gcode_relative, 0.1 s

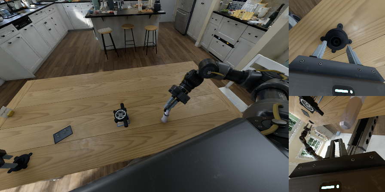R 347 -249 1021, -26 77 -58, -55 -61 -57, 13. L 436 677 816, 0 0 -100, 80 60 0, 64. Base. Camera 121 -26 1486, 59 -22 -78, -35 -94 0

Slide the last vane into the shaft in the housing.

T1 G91 G1 X7.7 Y16.7 Z2.0 A0.6 B-4.7 C2.6 S0.2
